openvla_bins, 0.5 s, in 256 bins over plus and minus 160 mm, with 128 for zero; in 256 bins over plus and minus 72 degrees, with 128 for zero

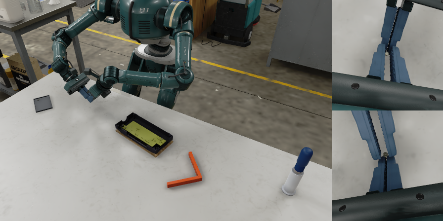R -353 -54 1288, 66 75 11, -52 55 -66, 2. L -338 -65 1267, -55 38 74, 51 -55 66, 10. Base. Camera 854, 0 -77 -64

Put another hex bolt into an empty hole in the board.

128 128 128 128 128 128 1 127 129 130 128 128 128 4 128 128 128
